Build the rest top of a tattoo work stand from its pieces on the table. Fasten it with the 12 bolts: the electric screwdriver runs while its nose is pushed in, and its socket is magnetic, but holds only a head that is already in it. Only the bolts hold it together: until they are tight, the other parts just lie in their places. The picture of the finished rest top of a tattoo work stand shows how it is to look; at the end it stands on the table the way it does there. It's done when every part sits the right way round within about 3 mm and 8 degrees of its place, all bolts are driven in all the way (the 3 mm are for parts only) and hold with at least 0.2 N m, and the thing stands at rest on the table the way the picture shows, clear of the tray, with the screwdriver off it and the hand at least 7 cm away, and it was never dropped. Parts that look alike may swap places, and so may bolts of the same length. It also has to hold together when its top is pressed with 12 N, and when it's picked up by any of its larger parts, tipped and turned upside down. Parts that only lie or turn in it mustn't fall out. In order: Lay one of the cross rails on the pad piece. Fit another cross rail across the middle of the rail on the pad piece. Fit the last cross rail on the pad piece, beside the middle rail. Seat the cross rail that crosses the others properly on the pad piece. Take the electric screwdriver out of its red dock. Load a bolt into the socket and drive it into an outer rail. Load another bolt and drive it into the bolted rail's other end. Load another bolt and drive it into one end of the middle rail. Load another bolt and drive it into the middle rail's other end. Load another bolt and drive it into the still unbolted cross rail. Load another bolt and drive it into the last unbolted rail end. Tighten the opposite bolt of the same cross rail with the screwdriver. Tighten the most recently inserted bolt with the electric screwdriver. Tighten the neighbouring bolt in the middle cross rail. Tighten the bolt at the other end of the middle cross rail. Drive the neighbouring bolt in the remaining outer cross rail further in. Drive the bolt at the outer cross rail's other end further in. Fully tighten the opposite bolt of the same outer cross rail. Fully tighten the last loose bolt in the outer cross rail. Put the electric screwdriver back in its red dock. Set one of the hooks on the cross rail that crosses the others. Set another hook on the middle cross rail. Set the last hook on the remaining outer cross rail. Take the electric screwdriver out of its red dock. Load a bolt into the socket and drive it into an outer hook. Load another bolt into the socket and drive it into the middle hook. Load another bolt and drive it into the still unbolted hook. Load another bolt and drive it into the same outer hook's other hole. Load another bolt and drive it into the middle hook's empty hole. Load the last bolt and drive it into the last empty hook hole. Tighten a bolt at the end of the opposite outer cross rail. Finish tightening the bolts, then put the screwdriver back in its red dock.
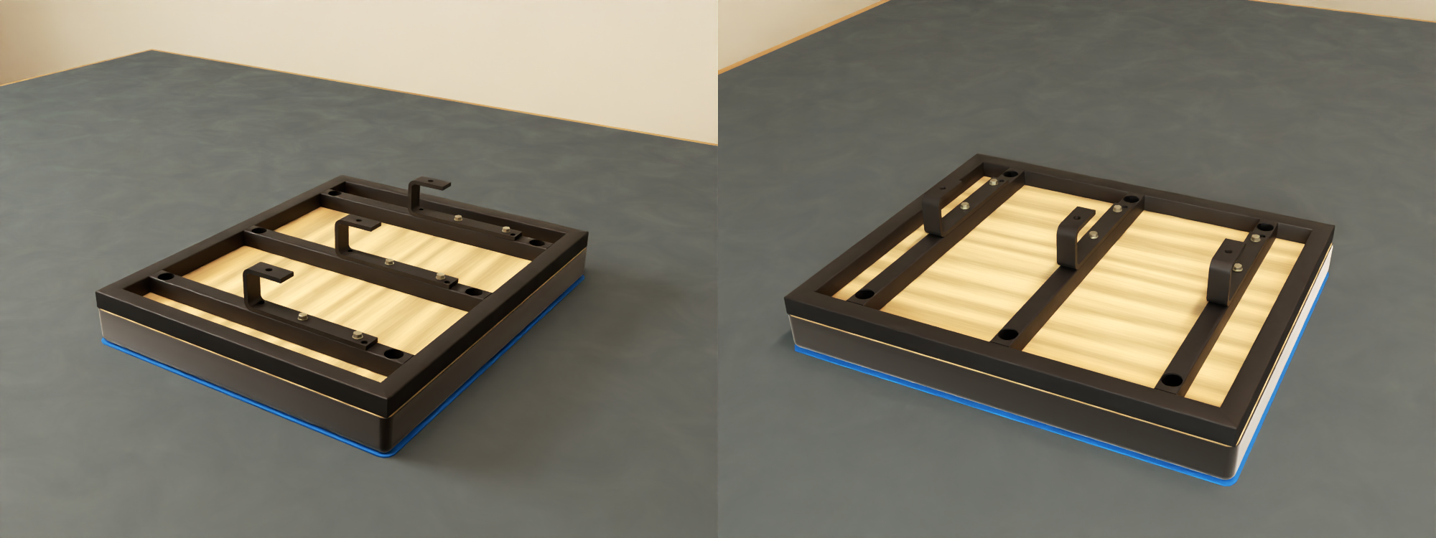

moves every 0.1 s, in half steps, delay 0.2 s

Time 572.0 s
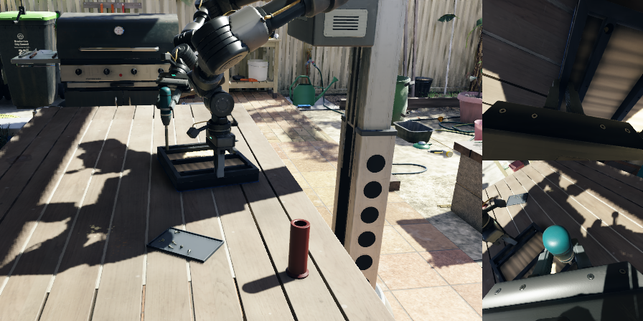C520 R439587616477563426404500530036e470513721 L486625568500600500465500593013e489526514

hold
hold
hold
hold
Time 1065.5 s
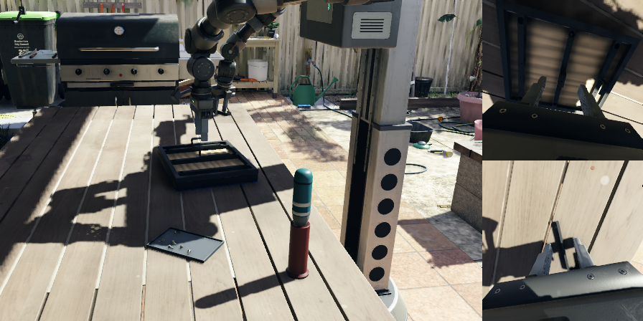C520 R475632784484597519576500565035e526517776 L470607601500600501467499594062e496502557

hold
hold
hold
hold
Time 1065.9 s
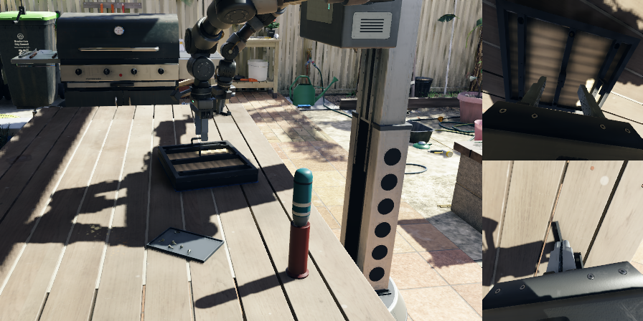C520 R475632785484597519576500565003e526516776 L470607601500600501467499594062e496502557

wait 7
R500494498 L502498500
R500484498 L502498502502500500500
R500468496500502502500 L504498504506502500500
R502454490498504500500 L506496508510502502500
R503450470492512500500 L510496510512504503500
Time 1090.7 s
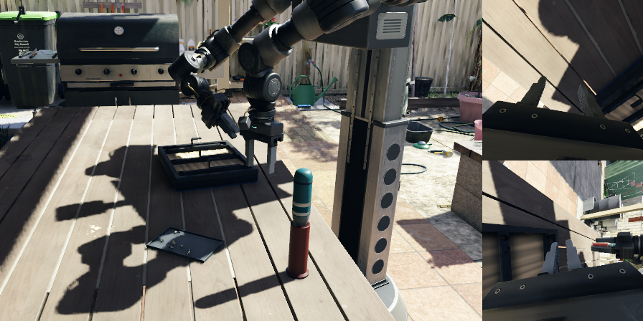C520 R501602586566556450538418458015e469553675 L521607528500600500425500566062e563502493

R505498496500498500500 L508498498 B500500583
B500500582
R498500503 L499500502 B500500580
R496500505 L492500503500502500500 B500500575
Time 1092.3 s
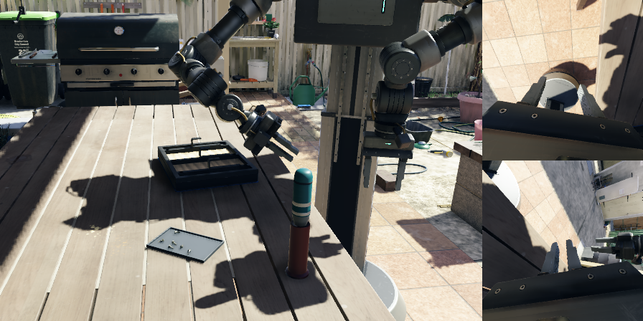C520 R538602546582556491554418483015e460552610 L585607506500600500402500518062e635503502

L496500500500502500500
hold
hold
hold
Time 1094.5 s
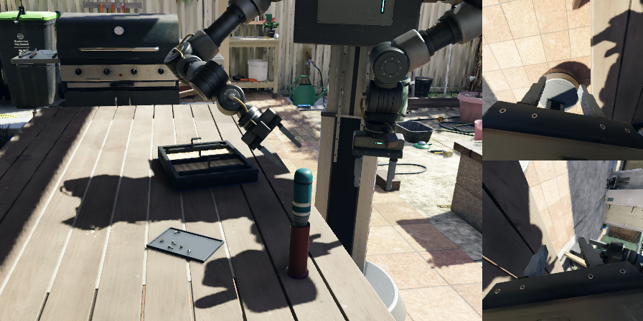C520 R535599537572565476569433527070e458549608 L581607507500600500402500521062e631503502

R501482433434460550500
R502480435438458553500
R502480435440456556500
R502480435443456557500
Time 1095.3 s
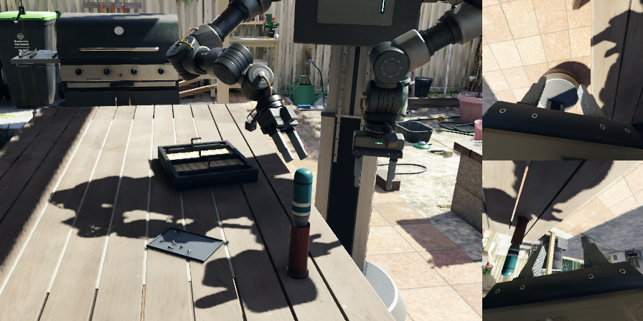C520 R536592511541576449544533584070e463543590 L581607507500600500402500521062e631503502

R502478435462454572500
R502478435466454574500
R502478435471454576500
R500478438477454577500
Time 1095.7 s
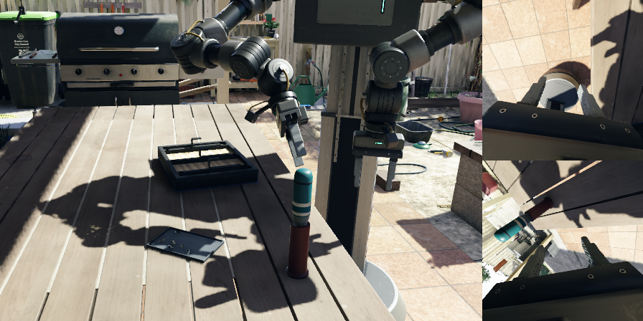C520 R537588498522576439492564576070e469536577 L581607507500600500402500521062e631503502

R500478438481456577500
R499478436485456579500
R501476436488456582500
R499474436493458582500
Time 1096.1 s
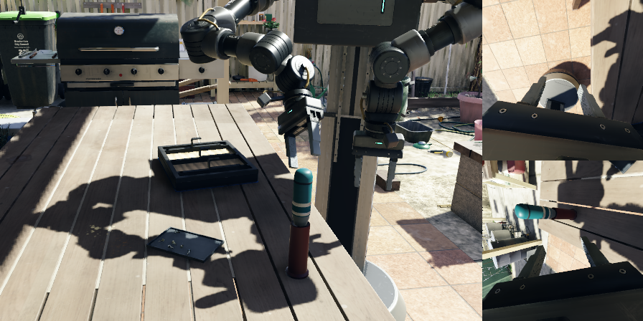C520 R537584485502573432439555557070e478526564 L581607507500600500402500521062e631503502

R500476443496464575500
R501480452499470567500
R501484465500478550500
R501490477501486534500
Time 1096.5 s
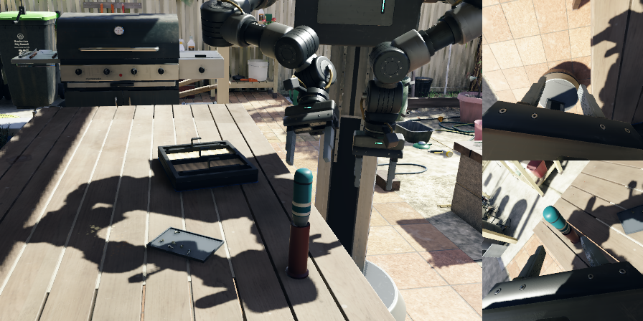C520 R537579473484567427407515535070e491514552 L581607507500600500402500521062e631503502

R499496489503492517500
hold
R498500501500500500500
R501500502
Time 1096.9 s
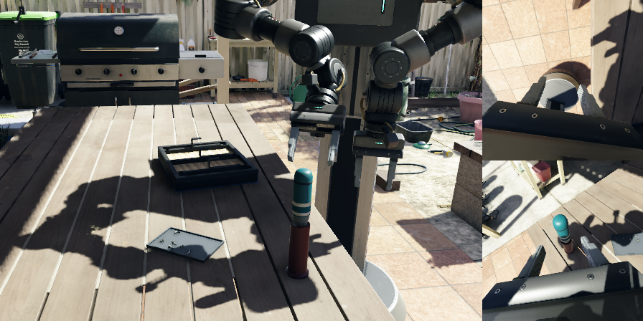C520 R536578470479565427404500528070e496511550 L581607507500600500402500521062e631503502

hold
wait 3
R499502498500500500488
R498508492
R496516484
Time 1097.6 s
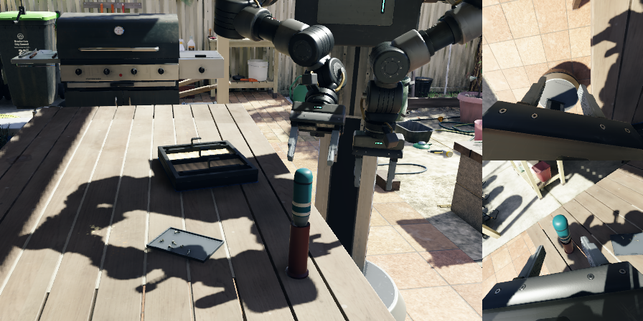C520 R537578470479564427404500528070e496511550 L581607507500600500402500521062e631503502

R491526468
R486536458
R485542453
R486542455
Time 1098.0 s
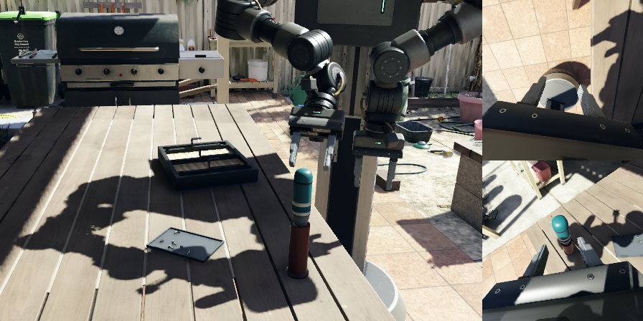C520 R535582466478565427404500528058e499512549 L581607507500600500402500521062e631503502

R488538458
R488534463
R491526471
R493516479
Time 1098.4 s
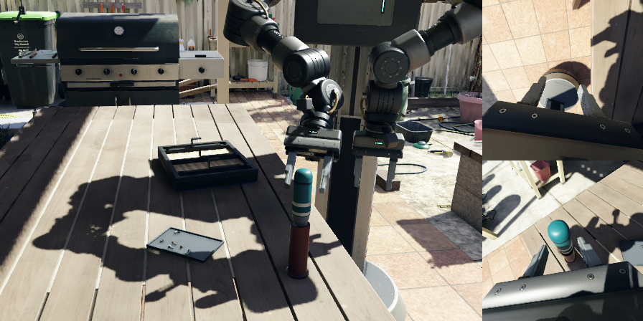C520 R533589458478565427404500528058e504515548 L581607507500600500402500521062e631503502

R496508489
hold
hold
R501500502500500500460
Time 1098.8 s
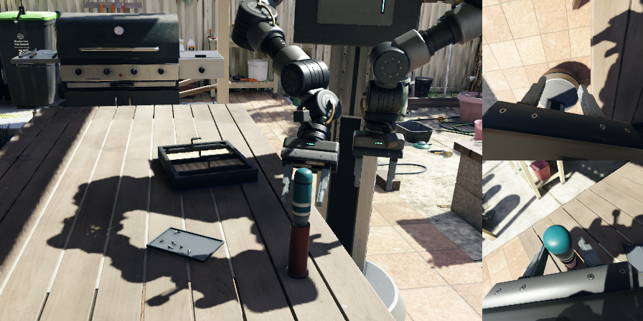C520 R531593453478565427404500528058e509518548 L581607507500600500402500521062e631503502

R501500502500500500460
R500500500500500500460
R500498500500500500460
R500500500500500500490
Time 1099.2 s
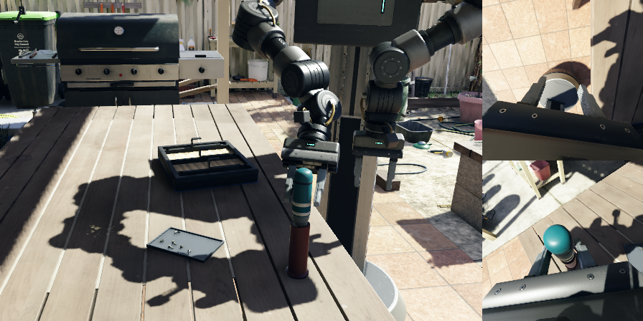C520 R531593453478565427404500528038e509518548 L581607507500600500402500521062e631503502

R500500500500500500490
R500500500500500500490
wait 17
R500496500
R500490500
R500476500
R501456502
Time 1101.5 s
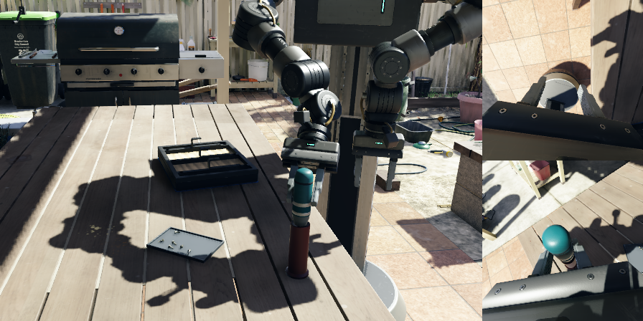C520 R531593453478565427404500528037e509518548 L581607507500600500402500521062e631503502

R501436502e482458492
R501422502
R500416500
R498414501
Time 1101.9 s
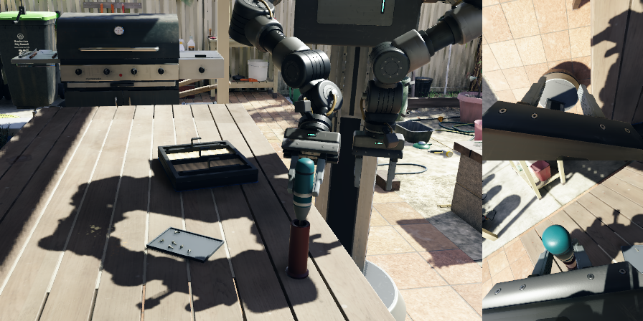C520 R532584453479565427404500528037e505510547 L581607507500600500402500521062e631503502

R497412499 L502498499
R497416502500498500500 L509496495
R500422509500492500500 L517492486498500501460
R503438530504480500500 L535486472498502501460
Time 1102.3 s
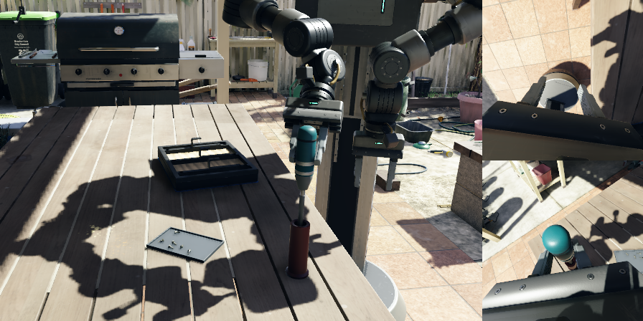C520 R531568453479565427404500528037e501501546 L581607506500600500402500521062e632503502

R504456553507466501500 L550478458497502499460
R506480581512448500500 L562472447497502499460
R506500602512434500500 L569470443497502499473
R505510616509424500500e369486573 L575468438496502500500
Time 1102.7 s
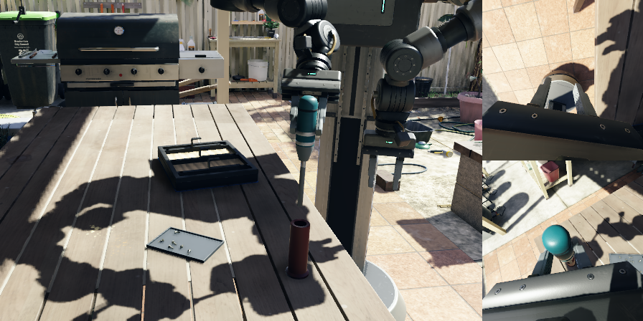C520 R532557460491567427401499512037e487494550 L588604500500600498402500522029e640499501

R508510621505420497500 L573470439496502500500
R510508625500420496500 L574468436496502500500
R513510626496420493500 L573472438497502499500
R511506615491426491500 L567474444497502499500
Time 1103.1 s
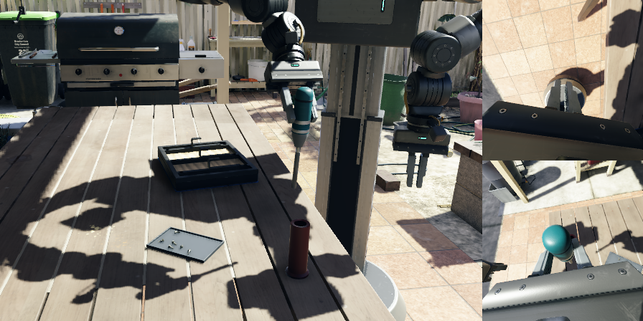C520 R534559482526571435407500463037e463493565 L602598488499600496403500524009e654493500

R507504599491438491500 L554478454497502499500
R505504575492454493500 L541484466497502499500
R505502550493470495500 L526488476
R503500526496484497500
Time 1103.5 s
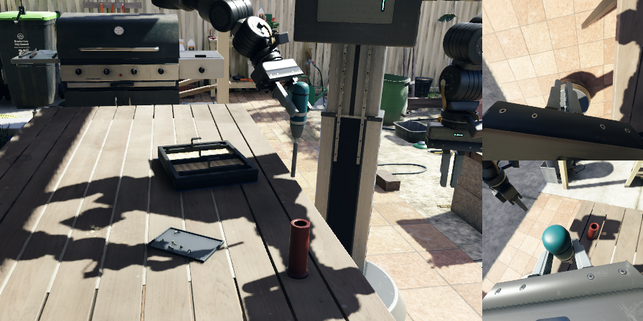C520 R535560502554567449430501428037e452496577 L614593478500600494403501525009e661490501

L505498497
hold
hold
hold
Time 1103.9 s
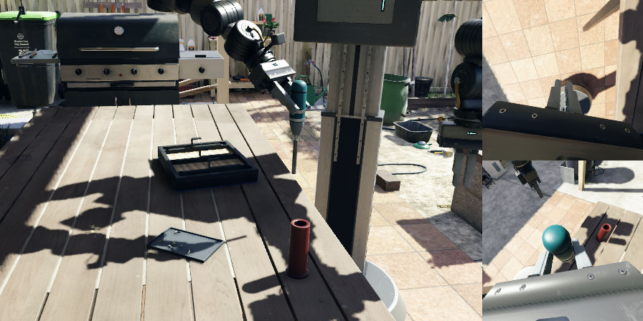C520 R536560508562564455441500419037e449497581 L617592475500600494403501525009e664489501

hold
hold
hold
hold
hold
hold
hold
hold
L500500500
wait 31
R498498501 L498500501 B500500496
R491498505499502498500 L488500500500502500500 B501500489
R479498512499504498500 L474500499500506500500 B503500479
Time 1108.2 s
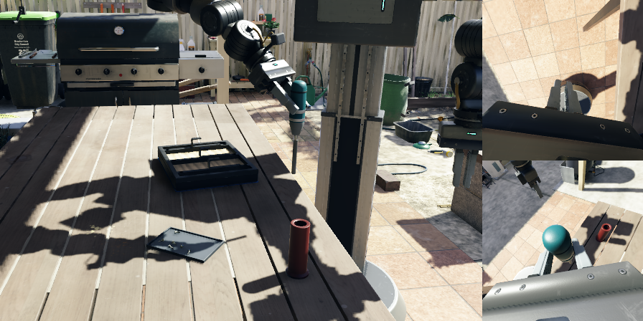C520 R536561508562564455441500419037e449497581 L617592475500600494403502525009e663489501

R468498516499506498500 L459498496500508500500 B504500470
R460500519500508500500 L451498496500508500500 B505500462
R462500522500508500500 L450498499500508500500 B505500454
R468498524500508500500 L455498501500508500500 B506500447
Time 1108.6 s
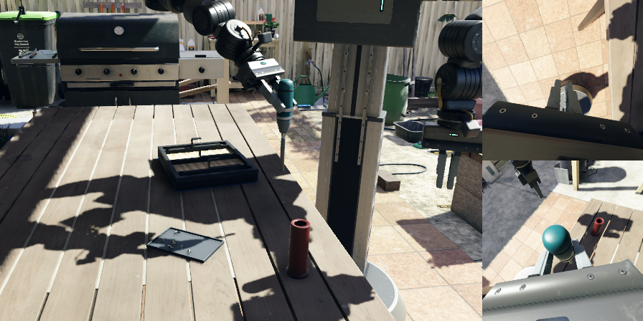C520 R523561513557564449433500425037e442497597 L601592472499600494406501535009e646489494

R472496523500508500500 L458498503498508501500 B507500440
R473496524500508500500 L461498505498508501500 B509500433
R474498522500508500500 L460500506500506500500 B509499428
R478500524499506499500 L465500506499506499500 B509499424
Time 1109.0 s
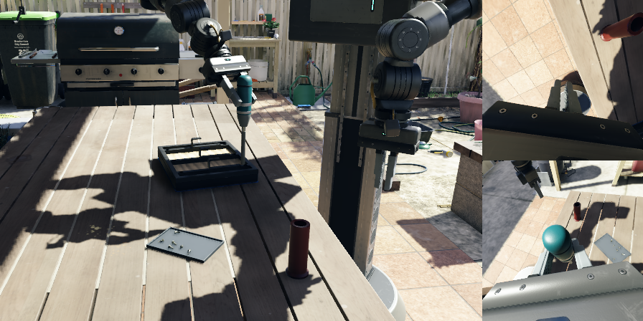C520 R498561528545564438419500442037e435497627 L565592472497600494416501555009e613490486

R482498522499504499500 L471498511499506499500 B510499420
R489496519500504500500 L481498510 B510499418
R494496515 L486498509500504500500 B510499416
R498498511500502500500 L491500506 B510499415
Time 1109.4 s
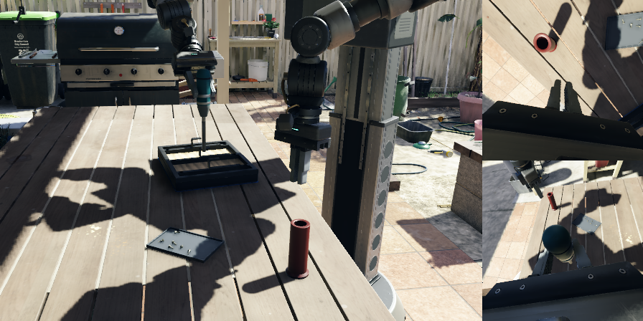C520 R472561553527564428406500465037e436497666 L521592481497600495434502575009e571490484

R501498507500502500500 L493498505 B511499415
R500498504 B511499417
R500498500 L502498501 B510499418
R501498496 L508500496 B509499422
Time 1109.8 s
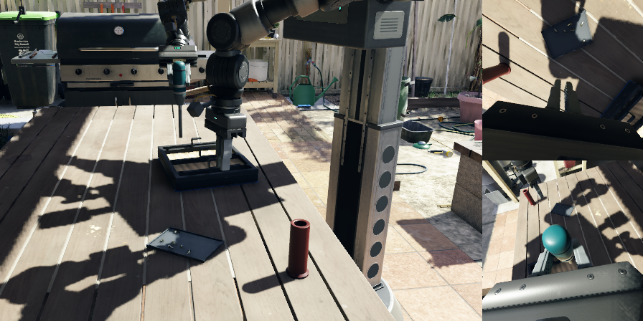C520 R456561580510564424401500488037e444497693 L487592498496600496453502588009e541491489

R505496489500498500500 L513498491499498502500 B509499426
R508496483500496502500 L515498485500496502500 B509499432
R506496477500494502500 L517500480502494500500 B508499437
R503498474500494500500 L517500476502494500500 B507499442
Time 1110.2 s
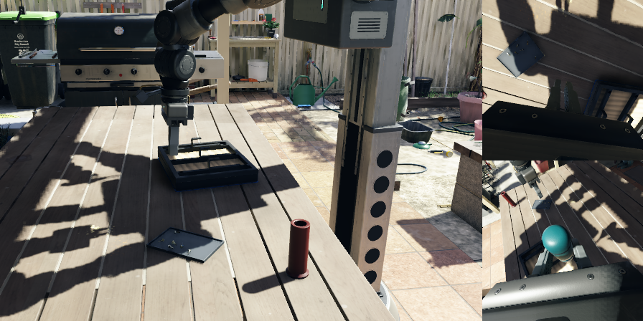C520 R444561612490564424401500513037e463497725 L455592524494600497476502597009e502490503

R502498474498494500500 L520500473500494500500 B506500450
R500496470498494500500e482496474 L520498470500494500500 B505500458
R501496466500494500500 L523498466500494500500e517492470 B504500466
R500496462500492500500 L524498463500492500500 B503500474
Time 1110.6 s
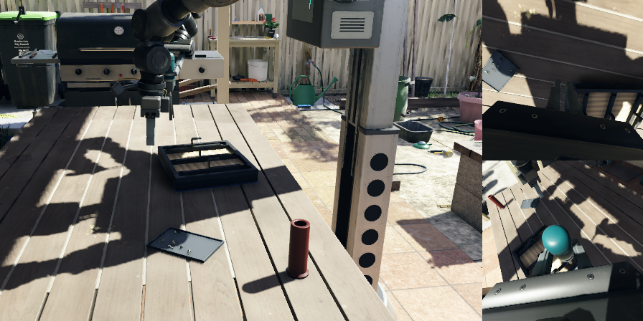C520 R441561628481564425403500525037e475498737 L441592540494600498488502599009e485490510

R499496460500492500500 L523498458500492500500 B502500483
R500500458500492500500 L526502456500492500500
R500496458500492502500 L526500457500492500500
R500496464500492502500 L522500464500492500500
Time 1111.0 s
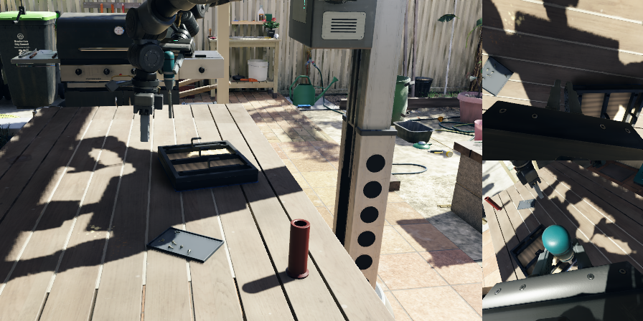C520 R440561631480564426404500527037e477497738 L438592543494600498490502599009e481489510

R502496476 L516500476
L507500489500498500500
R500498498 L504498498
hold
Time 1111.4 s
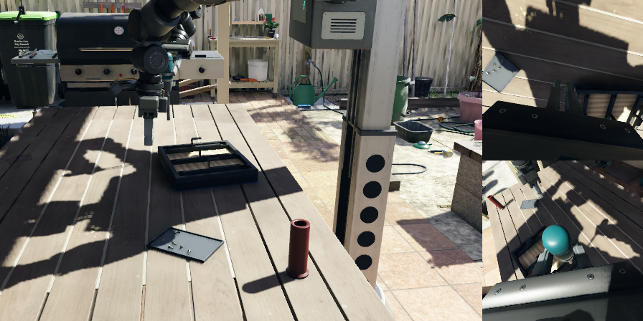C520 R440560623483564425402500522037e473497732 L442592536494600498485501599009e484489503

hold
hold
hold
hold
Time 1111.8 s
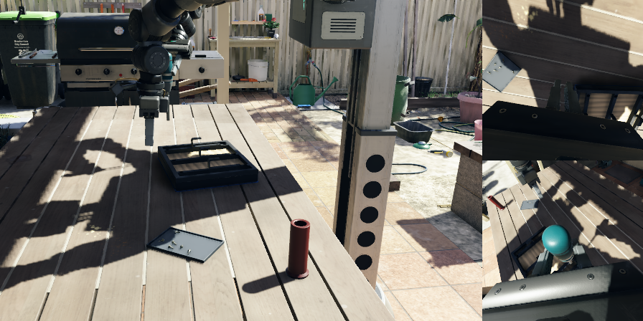C520 R440561623483564425403500522037e473497732 L442592536494600498485502599009e485489503

hold
hold
hold
hold
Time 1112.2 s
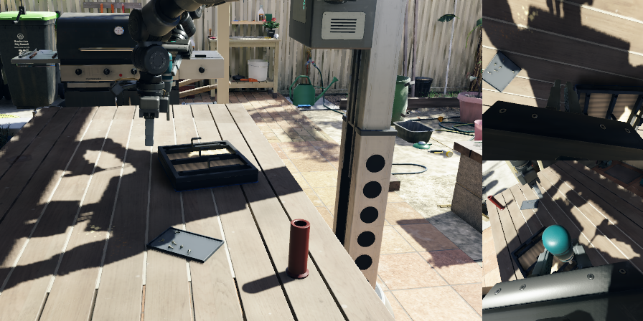C520 R440561623483564425403500522037e473497732 L442592535494600498485502599009e485489503

hold
hold
L505504493500496500500
L510510483500492500500
L522524464502482500500
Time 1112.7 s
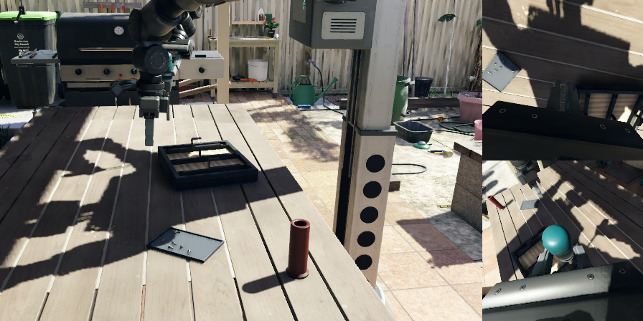C520 R440561623483564425403500522037e473497732 L442592535494600498485501599009e485489503

L531534447502474500500
L541546429504464498500
L546550421504460498500
L550554415504456498500
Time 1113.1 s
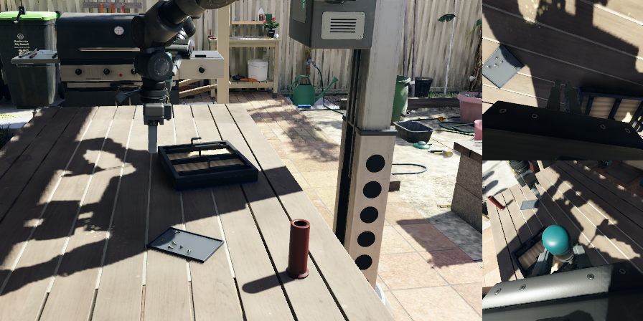C520 R440561623483564425403500522037e473497732 L447597528495600498472501596009e490493496

L552554414502456498500
L550554417502456498500
L552556416502456498500e548530461
L550556417502456498500
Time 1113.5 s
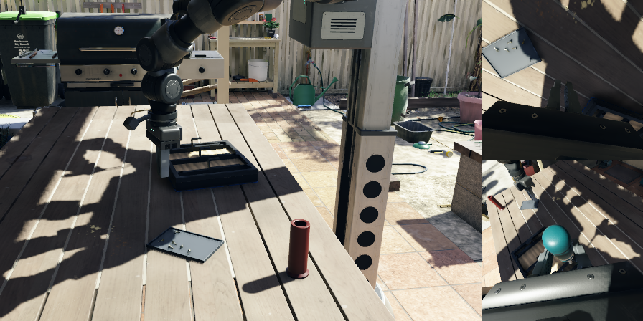C520 R440561623483564425403500522037e473497732 L456608511497600499445499584009e500501486

L552554416502456498500
L546550423502460498500
L543544429500466500500
L531534449500474500500
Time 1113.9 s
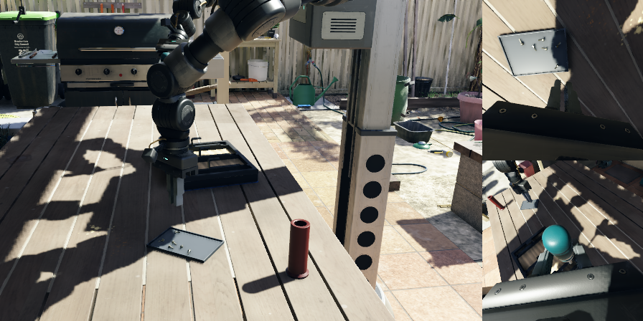C520 R440561623483564425403500522037e473497732 L466619495499600500423500563009e509507479

L523522466500482500500
L510510483500490500500
hold
hold
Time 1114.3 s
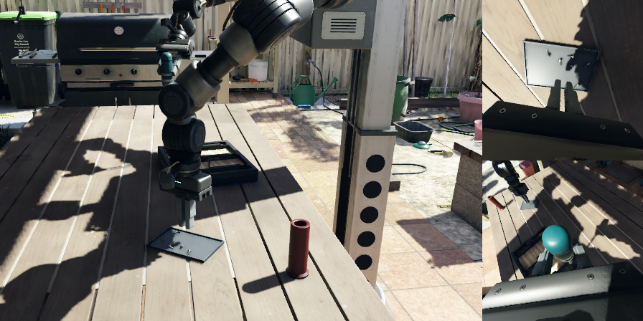C520 R440561623483564425403500522037e473497732 L472625485500600500413500550009e514510477

hold
hold
hold
hold
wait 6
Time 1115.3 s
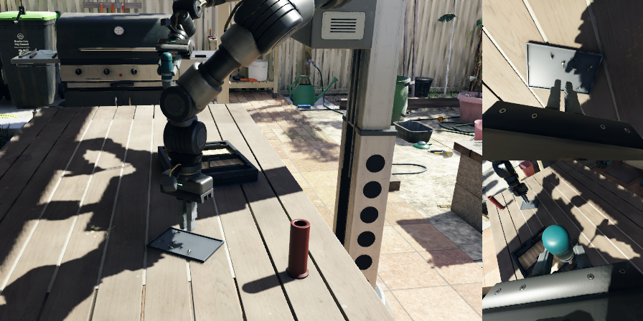C520 R440561623483564425403500522036e473497732 L472625485500600500413500549009e514510477

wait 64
L500500500500498500500
L498498496500492500500
L497494490500482500500
L494494484500470500500
L494496479500462500500
L492500479500464500500
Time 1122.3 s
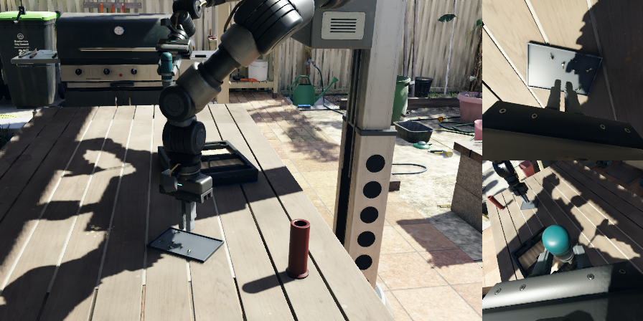C520 R440561623483564425403500522036e473497732 L472625484500600500410500544009e514510477

L492502483502470500500
L495506490500482500500
L500506496500492500500
L500504500
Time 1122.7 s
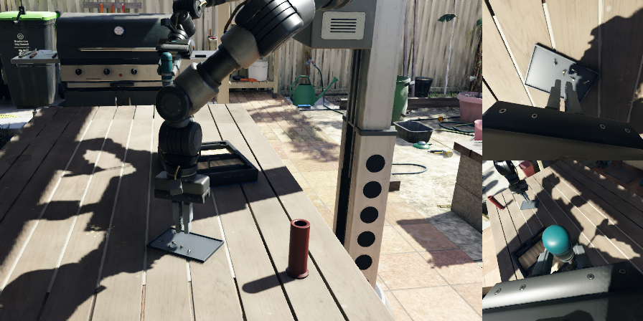C520 R440561623483564425403500522036e473497732 L470625480500600500402500520009e514512478

hold
L500500500500500500500
hold
hold
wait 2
